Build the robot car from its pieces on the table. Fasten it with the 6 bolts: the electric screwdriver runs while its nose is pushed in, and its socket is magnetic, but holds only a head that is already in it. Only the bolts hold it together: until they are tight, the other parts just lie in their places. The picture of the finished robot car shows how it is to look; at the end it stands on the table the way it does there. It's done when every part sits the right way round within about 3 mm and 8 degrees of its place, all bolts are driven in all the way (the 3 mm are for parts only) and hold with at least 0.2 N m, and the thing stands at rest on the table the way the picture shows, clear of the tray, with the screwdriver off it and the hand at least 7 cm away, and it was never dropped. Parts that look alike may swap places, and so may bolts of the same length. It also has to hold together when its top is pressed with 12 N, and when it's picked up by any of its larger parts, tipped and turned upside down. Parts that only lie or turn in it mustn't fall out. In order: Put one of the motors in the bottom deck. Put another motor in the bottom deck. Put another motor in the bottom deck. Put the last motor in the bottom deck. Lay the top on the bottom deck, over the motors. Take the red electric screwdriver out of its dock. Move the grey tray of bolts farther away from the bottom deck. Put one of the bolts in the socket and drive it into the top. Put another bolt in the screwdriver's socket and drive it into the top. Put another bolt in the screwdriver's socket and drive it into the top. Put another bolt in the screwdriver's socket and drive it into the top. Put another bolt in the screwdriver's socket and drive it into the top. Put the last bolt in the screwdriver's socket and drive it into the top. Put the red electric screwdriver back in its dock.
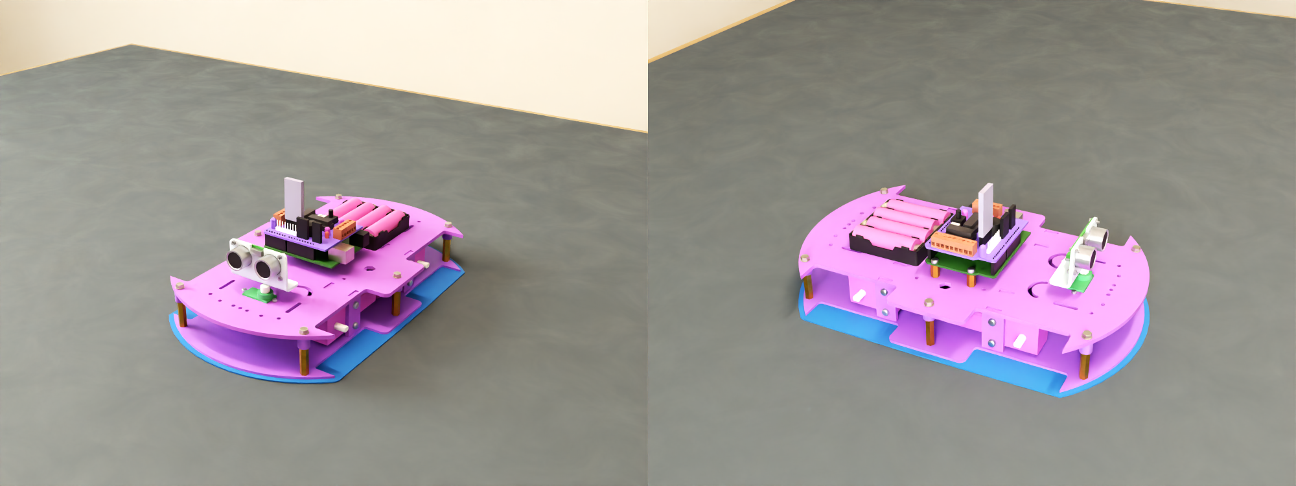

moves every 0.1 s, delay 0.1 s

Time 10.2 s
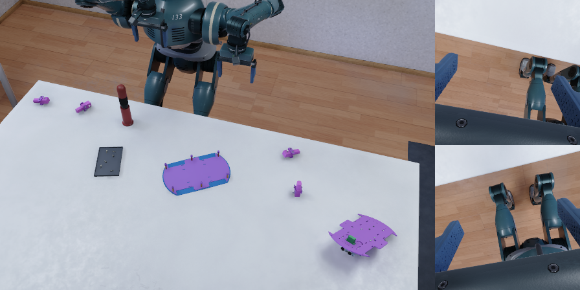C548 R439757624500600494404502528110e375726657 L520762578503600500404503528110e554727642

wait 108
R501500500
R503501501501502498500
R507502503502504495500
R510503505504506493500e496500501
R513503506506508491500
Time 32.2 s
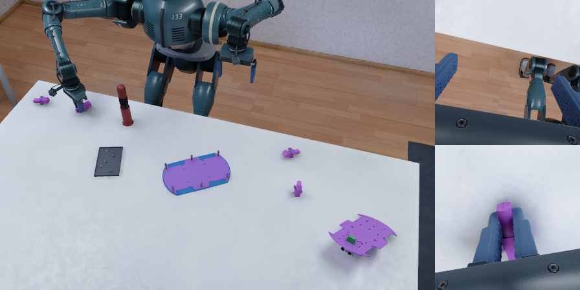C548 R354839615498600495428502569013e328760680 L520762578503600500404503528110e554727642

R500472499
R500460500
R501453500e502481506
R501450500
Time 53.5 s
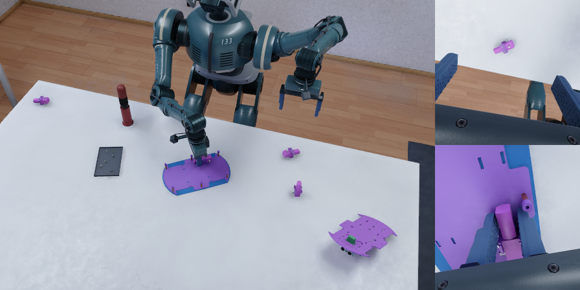C548 R485839540496600497468502595023e446808601 L572762534503600500404503528110e605727599

R501476498e492479491
R499471499500500501522e489475490
R499470500e490475491
R499472500e492476493
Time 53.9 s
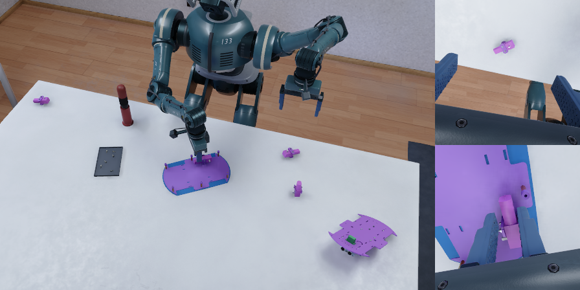C548 R485830540495600496468502595024e443801598 L572762534503600500404503528110e605727599

R500479501
R501486501e496488497
R501493501
R500497500
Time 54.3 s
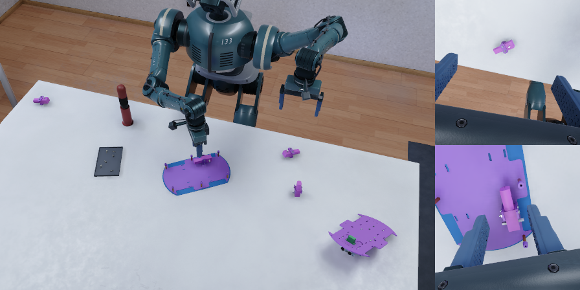C548 R485821540495600497468502595045e441793596 L572762534503600500404503528110e605727599

hold
hold
hold
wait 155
R500499500 L501500499499500500460
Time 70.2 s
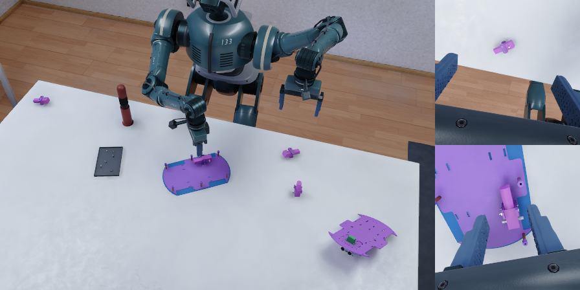C548 R485820540495600497468502595045e441793595 L572762534503600500404503528110e605727599

R497489501e494488499 L508504490495502498460
R495475502499498500500e488475497 L516509479490504497460
R491462503499497501500e484464496 L525514466485507495460
R489454505500497502500e484457497 L531518457481508493460
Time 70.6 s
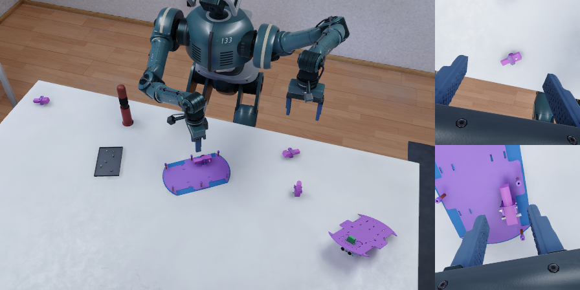C548 R484813541495600496466502594045e438788595 L576764529506599490405509531084e607728599

R486449506499496502500e483452500 L534517454479510491466
R482450507499494502500e481452504 L535514454478511489500
R471459511498490504500e471457510 L537510455476513487500
R460472515497486506500e460463516 L537509457476514485500
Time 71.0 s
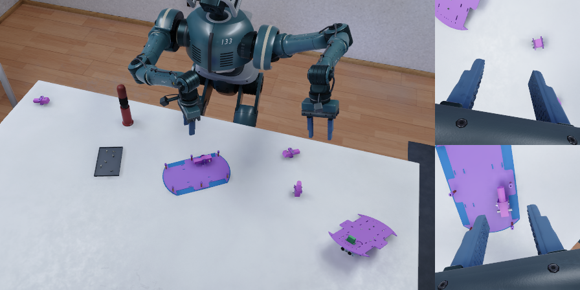C548 R477793544492599494459503591045e431769595 L590771510515590460413531539048e612735599

R451485518496484507500e451471523 L535507460477515483500
R448492519496483508500e449473529 L532503462478516480500
R447498520495483508500e450475535 L528501468479516479500
R448499518495482507500e453481538 L524500474480516478500
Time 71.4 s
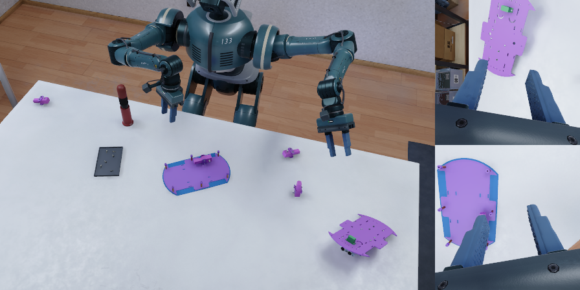C548 R456787552484597484439502579045e412755604 L604774494522568430435564541046e618743601

R448499518495482506500 L519498479482516477500
R449499519494483506500 L515497483483516476500
R449500518493483506500e459508542 L511498487485516476500
R449500518493483505500 L508500491486516476500
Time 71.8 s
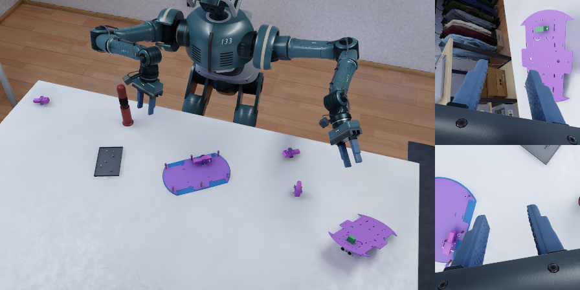C548 R434787561481594471420502560045e392752621 L611775486521540411470590533046e624753604

R448500517493483505500 L504501495486516475500
R449500517493483504500 L500504498487516474500
R451500516492483504500 L496506502488515474500
R452499515492483503500 L494508505489515473500
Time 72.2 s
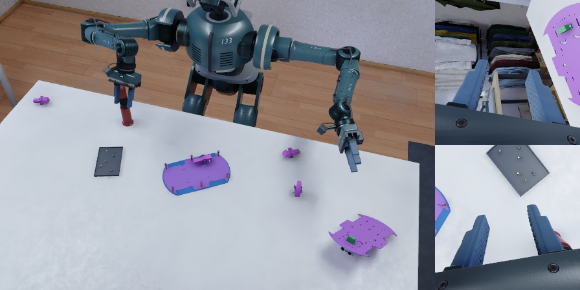C548 R412787568484588456407502538045e377758642 L613776484508516402511598517046e628766607

R457499514493485503500 L491511508490515473500
R464499513494487503500 L489514511491515473500
R474500510495491502500 L486518515492515473500
R483500506497494501500 L484521517492516473500
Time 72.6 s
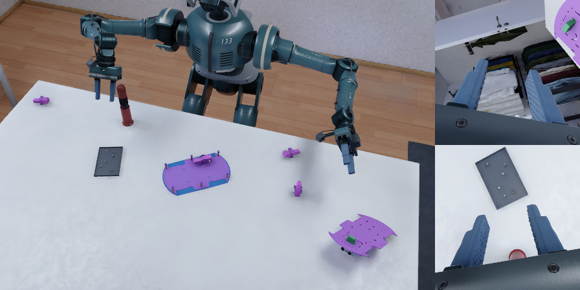C548 R395787574491583444402501517045e371765663 L609782488489502401550587497046e630783613

R492500503 L482525519492516473500
L481529521493516472500
L482533524494517473500
L482536526495517473500
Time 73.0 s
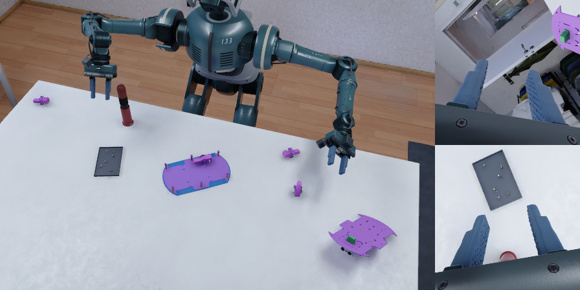C548 R392787576493582443401501514045e370767668 L601793497466500406576559473046e632787619

L482540528496517473500
L481542530496518473500e501505513
L483545532497518474500e500510513
L485545531498517476500
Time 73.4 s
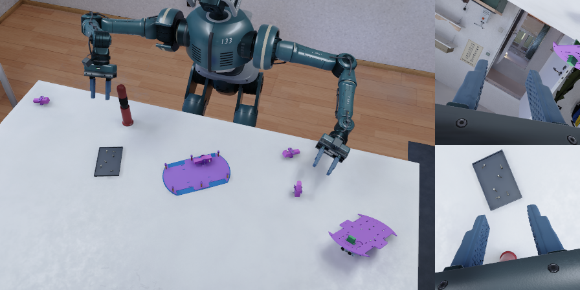C548 R392787576493582443401501514045e370767668 L594809509446512417583524449046e633788625

L483539518499513480500e499508501
L480530502499509486500
L483518492499505493500
L489508491
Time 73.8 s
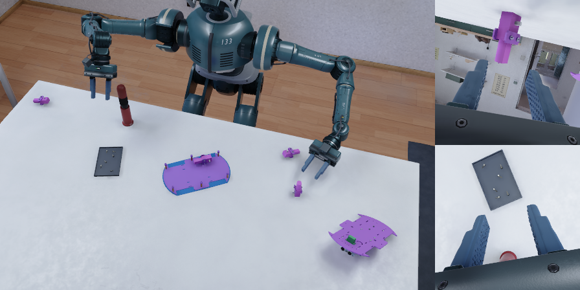C548 R392787576493582443401501514045e370767668 L587824514437525427576502435046e632791626

L495503494
R500500500
hold
hold
hold
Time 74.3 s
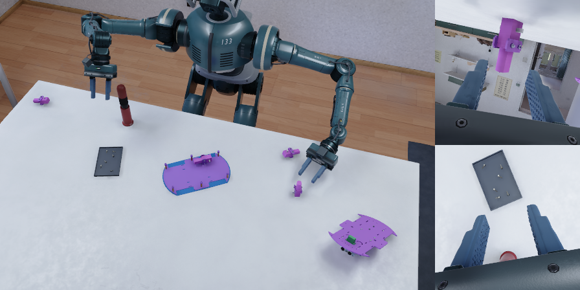C548 R392787576493582443401501514045e370767668 L585825512437525427576502435046e631791622

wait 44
L499498501500499500500
L496494504501493500500
L493491508501486500500
L491494511500479500500
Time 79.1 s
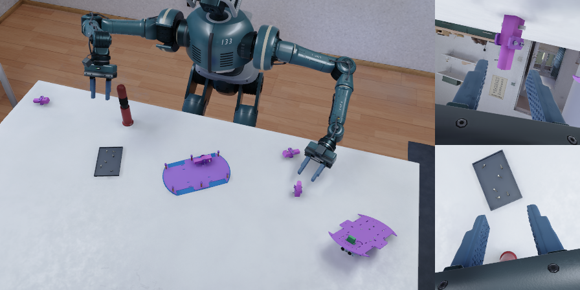C548 R392787576493582443401501514045e370767668 L583823514444526421582502443046e632789626

L490497513499474500500
L490500515499472500500e500502506
L490500516500472500500e497513498
L490501515501472501500e495513486
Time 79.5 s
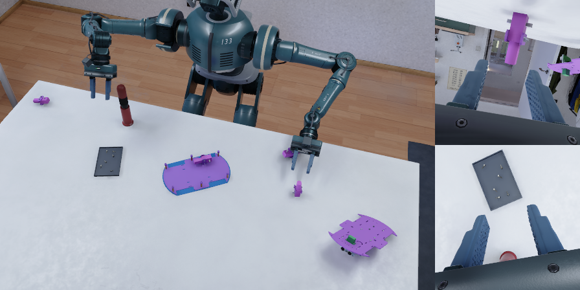C548 R392787576493582443401501514045e370767668 L579823520474525407596502473046e633788629

L491502511501476501500
L497502497500486500500
L502505484500495499500
L503505481
